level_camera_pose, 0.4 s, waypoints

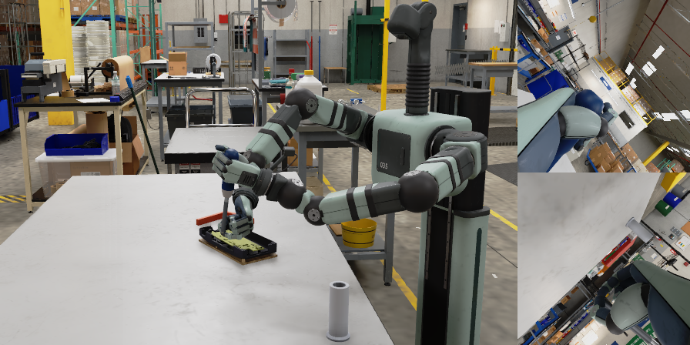R -90 462 1405, -76 28 -59, 65 25 -71, 0, tips 14 32 91, 16 42 92, 6 38 53, -8 37 47. L -102 259 1397, -71 -43 56, 58 12 81, 0, tips 30 -53 87, 16 -30 65, 5 -27 63, -8 -23 60. Base. Camera 589, 0 22 98, 100 1 0
R478616601424528441565525429000t500500500i500500500m500500500r500500500 L475565599429457556558512581000t500500500i500500500m500500500r500500500 B500500500

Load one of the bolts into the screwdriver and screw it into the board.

R477615601417525450556526421001t501511493i502491494m500500501 L475565599429457556558511581000t498490494i500493477m501492478r499487480
